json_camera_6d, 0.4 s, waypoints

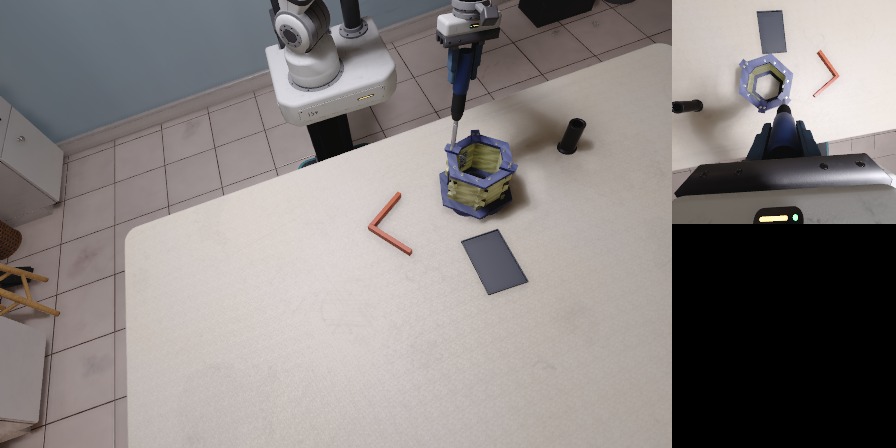R 265 -313 863, 10 70 71, -97 22 -8, 34. Base. Camera 937, -17 -50 -85
{"arm": {"position": [0.265, -0.313, 0.863], "rotation": [0.214, 0.679, -0.702, -0.972, 0.221, -0.082], "gripper": 0.034}, "base": [0.000, 0.000, 0.000]}

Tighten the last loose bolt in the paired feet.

{"arm": {"position": [0.274, -0.329, 0.877], "rotation": [0.213, 0.604, -0.768, -0.976, 0.175, -0.133], "gripper": 0.020}, "base": [0.000, 0.000, 0.000]}
